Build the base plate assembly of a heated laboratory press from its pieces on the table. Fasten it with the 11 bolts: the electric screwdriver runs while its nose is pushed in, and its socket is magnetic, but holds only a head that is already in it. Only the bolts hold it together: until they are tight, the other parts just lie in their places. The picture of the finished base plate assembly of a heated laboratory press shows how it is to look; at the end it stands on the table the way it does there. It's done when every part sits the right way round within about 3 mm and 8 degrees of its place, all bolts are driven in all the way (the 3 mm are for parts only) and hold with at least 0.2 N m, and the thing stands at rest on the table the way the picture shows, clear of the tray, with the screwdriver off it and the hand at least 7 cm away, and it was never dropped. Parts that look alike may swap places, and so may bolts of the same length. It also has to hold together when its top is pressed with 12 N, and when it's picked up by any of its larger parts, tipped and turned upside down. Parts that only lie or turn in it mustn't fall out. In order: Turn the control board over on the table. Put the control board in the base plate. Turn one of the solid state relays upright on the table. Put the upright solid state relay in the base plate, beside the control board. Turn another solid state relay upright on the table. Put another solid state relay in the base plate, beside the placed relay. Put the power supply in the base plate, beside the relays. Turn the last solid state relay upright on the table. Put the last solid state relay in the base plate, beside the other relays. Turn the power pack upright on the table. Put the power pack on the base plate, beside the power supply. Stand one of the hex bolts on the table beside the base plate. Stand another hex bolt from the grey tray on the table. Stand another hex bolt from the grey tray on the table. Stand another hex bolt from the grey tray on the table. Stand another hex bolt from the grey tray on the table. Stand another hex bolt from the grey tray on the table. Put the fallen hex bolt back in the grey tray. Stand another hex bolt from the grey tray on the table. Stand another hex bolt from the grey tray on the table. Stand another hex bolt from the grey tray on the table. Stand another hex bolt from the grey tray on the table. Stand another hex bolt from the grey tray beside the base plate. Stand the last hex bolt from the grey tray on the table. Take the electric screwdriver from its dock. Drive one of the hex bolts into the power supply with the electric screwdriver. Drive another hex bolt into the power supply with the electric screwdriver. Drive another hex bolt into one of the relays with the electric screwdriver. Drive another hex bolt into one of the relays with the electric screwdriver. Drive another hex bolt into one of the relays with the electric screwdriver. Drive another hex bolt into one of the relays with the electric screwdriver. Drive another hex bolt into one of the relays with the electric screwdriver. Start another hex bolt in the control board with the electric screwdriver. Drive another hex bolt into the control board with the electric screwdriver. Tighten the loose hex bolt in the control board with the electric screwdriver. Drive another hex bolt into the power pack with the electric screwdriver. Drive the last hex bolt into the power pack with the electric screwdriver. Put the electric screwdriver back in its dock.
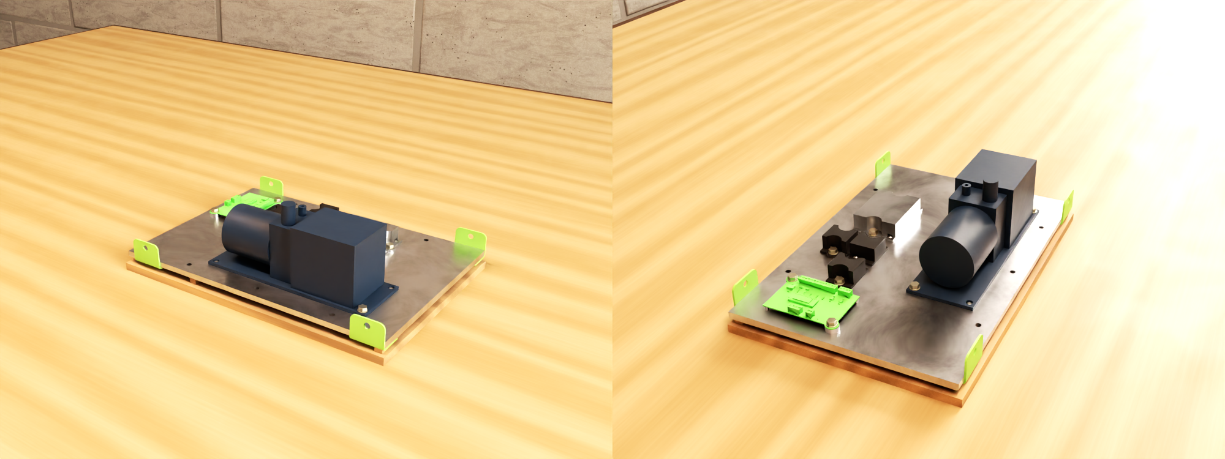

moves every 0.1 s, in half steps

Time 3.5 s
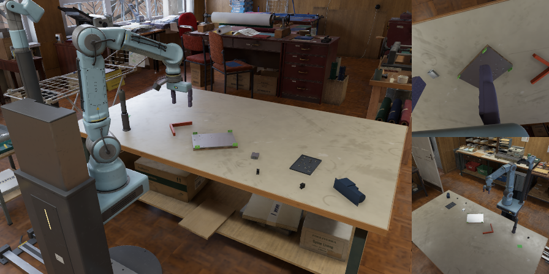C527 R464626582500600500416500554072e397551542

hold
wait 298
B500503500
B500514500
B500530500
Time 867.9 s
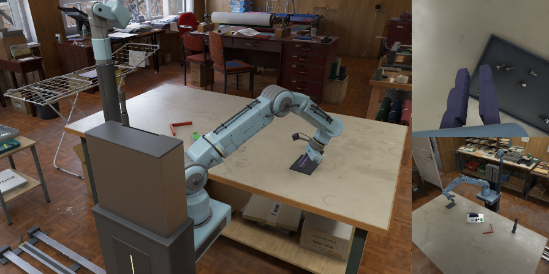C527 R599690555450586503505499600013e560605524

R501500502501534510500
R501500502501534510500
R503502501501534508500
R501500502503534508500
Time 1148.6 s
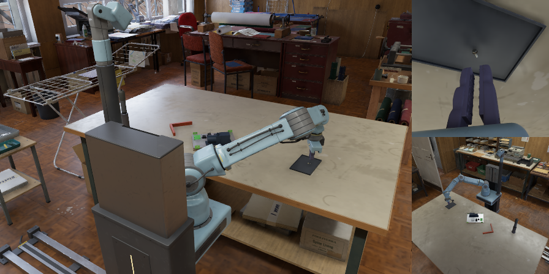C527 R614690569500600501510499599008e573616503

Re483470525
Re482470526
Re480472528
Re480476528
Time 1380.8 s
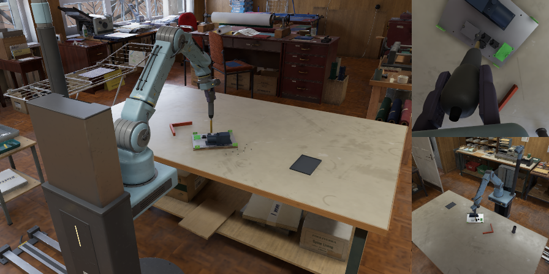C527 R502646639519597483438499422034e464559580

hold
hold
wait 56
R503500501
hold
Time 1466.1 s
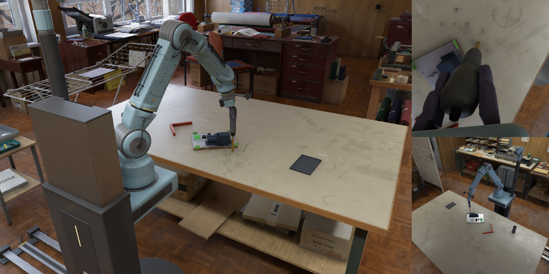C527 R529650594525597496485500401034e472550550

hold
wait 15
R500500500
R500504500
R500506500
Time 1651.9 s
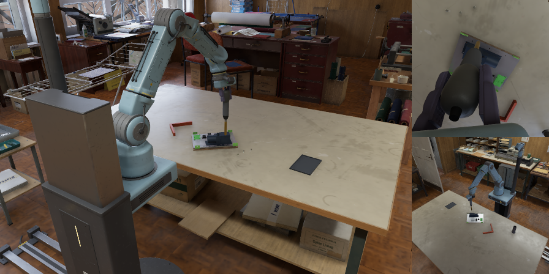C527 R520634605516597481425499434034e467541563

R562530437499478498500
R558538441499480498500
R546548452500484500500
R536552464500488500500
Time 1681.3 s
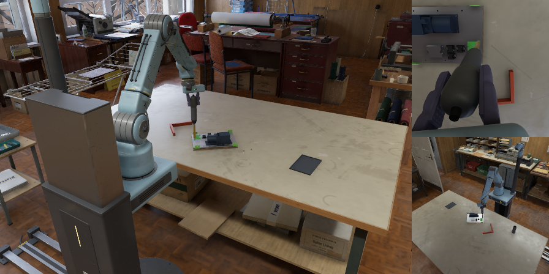C527 R479647628506597475404499471034e453547580

R500502500
R500504500e497510497
R500504500
hold
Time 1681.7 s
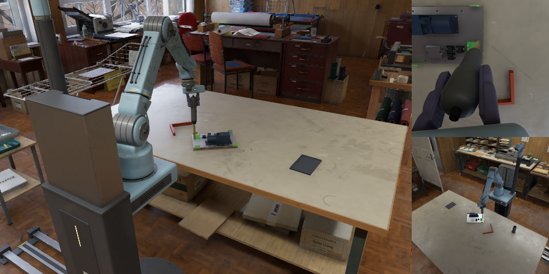C527 R478648628506597475404499471034e453549580

R500500500
hold
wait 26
R500502500
R500506500
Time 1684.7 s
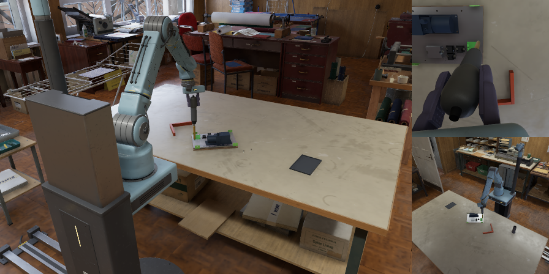C527 R478648628506597475404499471034e453549580

hold
R500506500
hold
R500506500
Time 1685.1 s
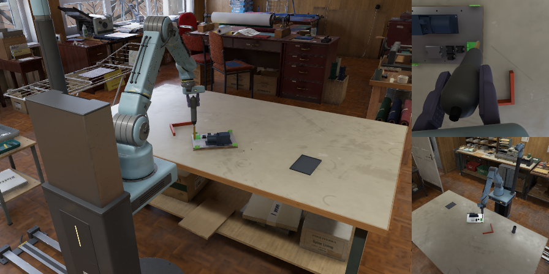C527 R478648628507597475404499471034e453549580

R500506500
R500506500
R500506500
R500508500
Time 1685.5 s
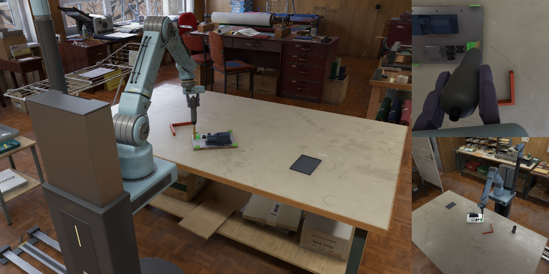C527 R478649628507597475404499471034e453549581

hold
hold
hold
hold
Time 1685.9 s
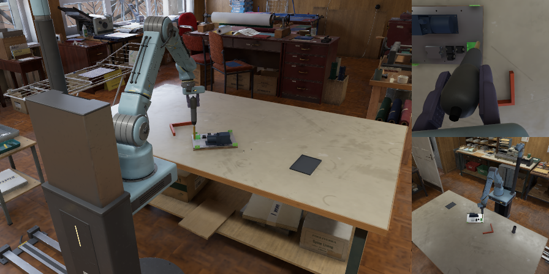C527 R478649628507597475404499471034e453549581

hold
R500508500
hold
hold
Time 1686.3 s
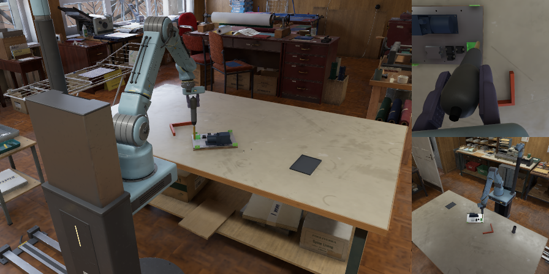C527 R478649628507597475404499471034e453549581

hold
hold
R502508499
hold
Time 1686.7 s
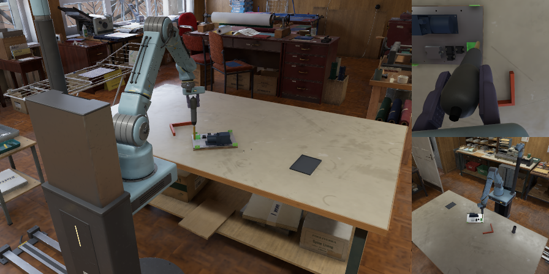C527 R478649628507597475404499471034e453549581

hold
R500506500
hold
hold
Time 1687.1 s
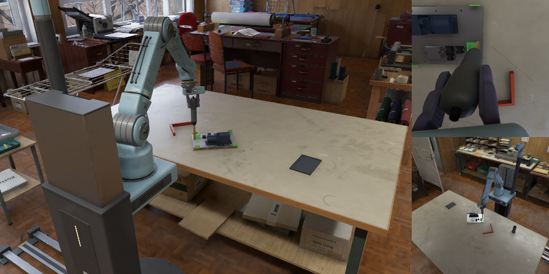C527 R478649628507597475404499471034e453549581

R500508500
hold
hold
hold
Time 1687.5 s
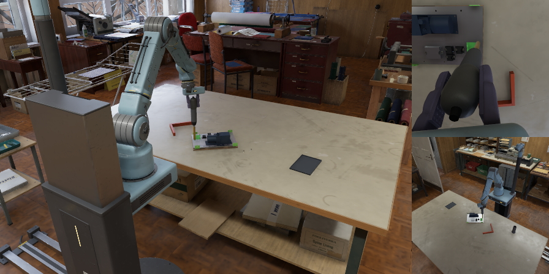C527 R478649628507597475404499471034e453549581

hold
hold
R500508500
hold
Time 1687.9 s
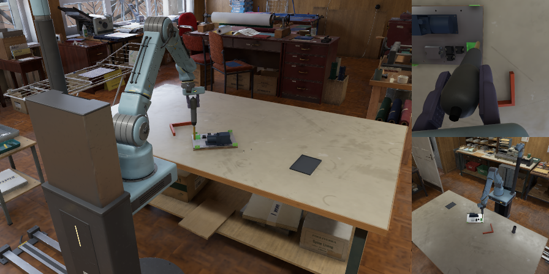C527 R478650628507597475404499471034e453549581

hold
hold
hold
hold
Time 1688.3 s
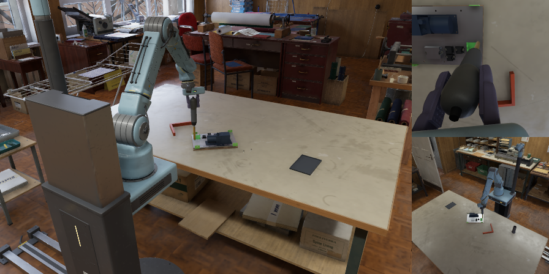C527 R478650628507597475404499471034e453549581

hold
hold
hold
hold
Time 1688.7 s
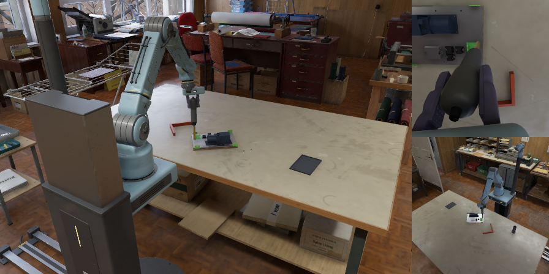C527 R478650628507597475404499471034e453549581

Re514504497
hold
hold
hold
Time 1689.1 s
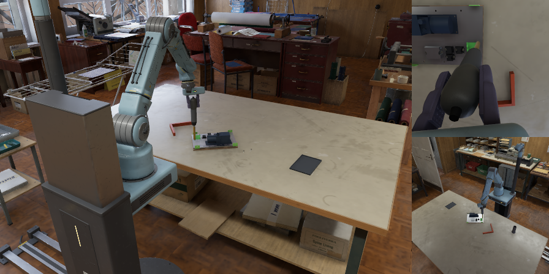C527 R478650628507597475404499471034e455550580

hold
hold
hold
hold
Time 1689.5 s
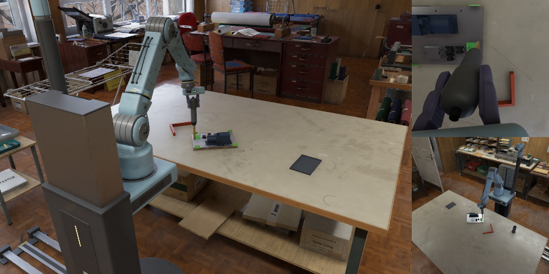C527 R478650628507597475404499471034e455550580

hold
hold
hold
hold
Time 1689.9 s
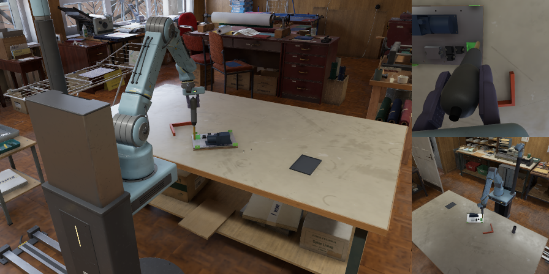C527 R478650628507597475404499471034e455550580

hold
hold
R502506499
R502504499
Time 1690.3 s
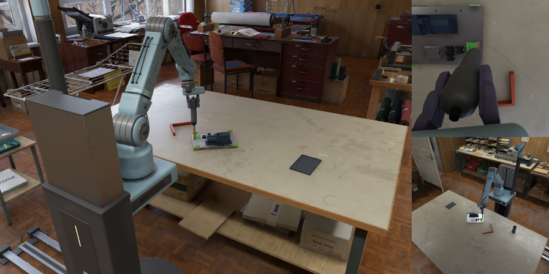C527 R478650628507597475404499471034e455550580

R500500500
R500498500
R500494500
R500488500
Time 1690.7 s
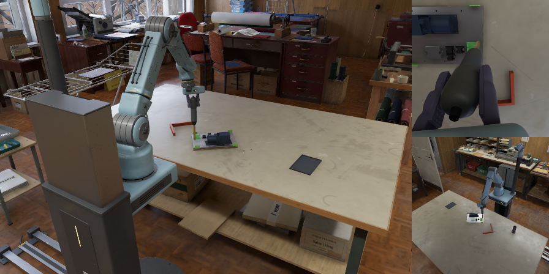C527 R478649628506597475404499471034e455549580

R500478500
R499466498
R500462500
R500460500
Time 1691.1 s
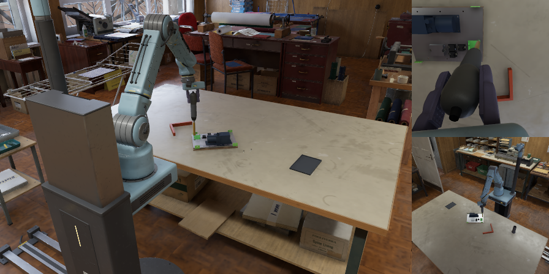C527 R478642628506597475404499471034e454547577

R498466501
R500478500
R501488502
hold
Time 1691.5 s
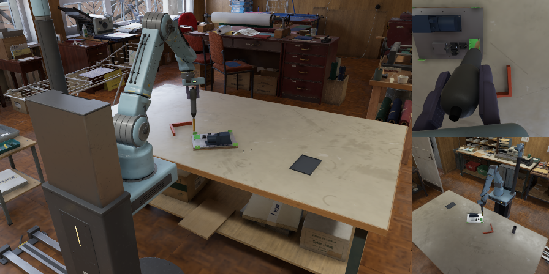C527 R478638628506597475404499471034e453545575

hold
hold
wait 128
R501500504500498500500
R505504509500494500500
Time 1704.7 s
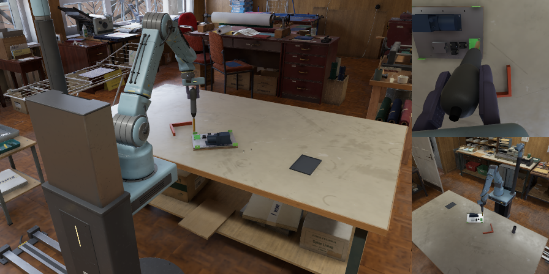C527 R479638629506597476405499470034e453545576

R511512517500486500500
R518522527499478498500
R522530537499474498500
R522530539502472499500
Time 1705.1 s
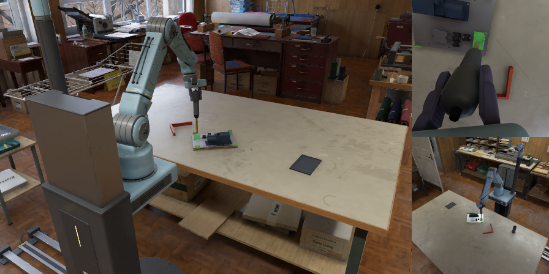C527 R483643635511597477411499454034e455550581

R520522533502476499500
R516514522500484500500
R508508512500492500500
hold
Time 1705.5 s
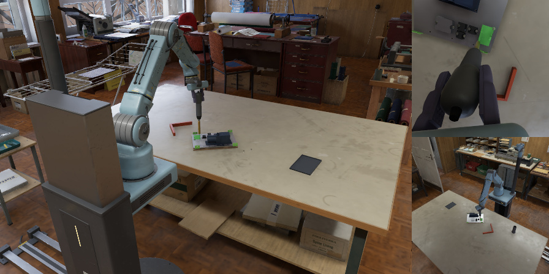C527 R486647640513597478417499445034e458554585

hold
hold
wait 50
R500500500
R501502502
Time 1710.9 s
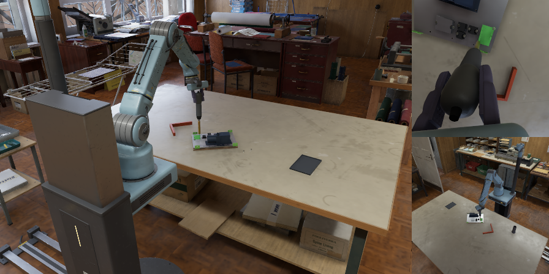C527 R485647640513597478416499445034e458554585

R501502502
R501500502
hold
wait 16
R500502500
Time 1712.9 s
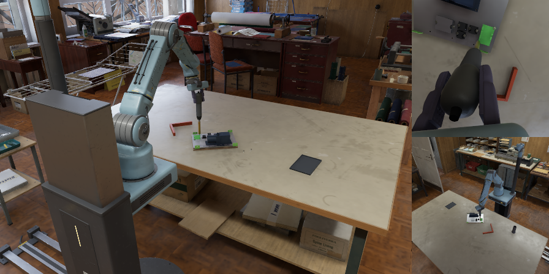C527 R486647640513597478416499445034e458555585

R500506500
hold
hold
hold
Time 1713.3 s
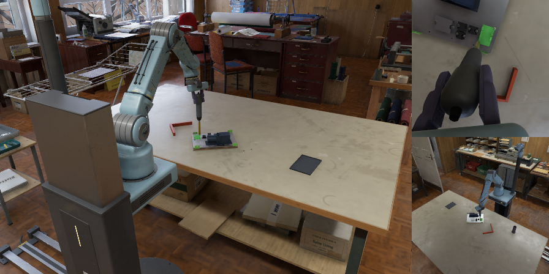C527 R486648640513597478416499445034e458555585

hold
hold
hold
hold
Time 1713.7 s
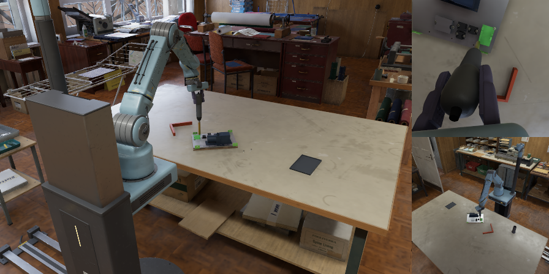C527 R486648640513597478416499445034e458555585

hold
hold
hold
hold
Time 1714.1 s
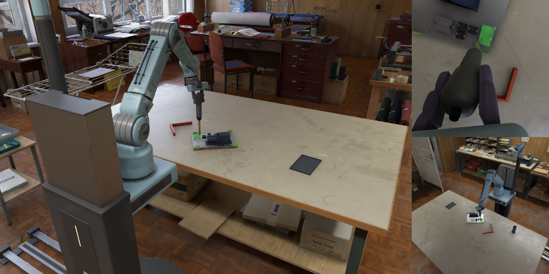C527 R486648640513597478416499445034e458555585

hold
hold
hold
hold
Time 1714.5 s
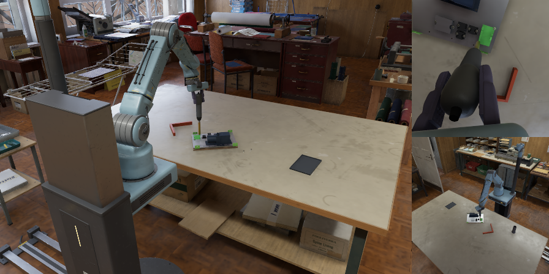C527 R486648640513597478416499445034e458555585

hold
hold
hold
hold
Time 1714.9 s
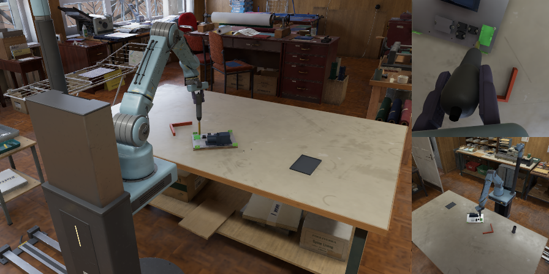C527 R486648640513597478416499445034e458555585

R500502500
R500506500
R500508500
R500508500
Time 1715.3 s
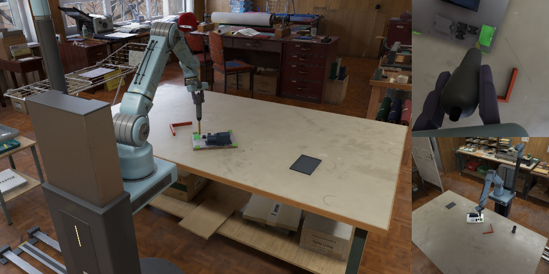C527 R486649640513597478416499445034e458555586

hold
R500506500
R500508500
hold
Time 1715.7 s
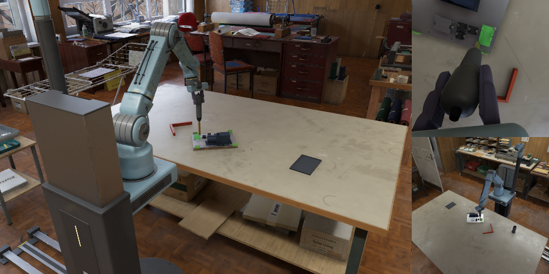C527 R486649640513597478416499445034e458555586

hold
hold
hold
R500508500
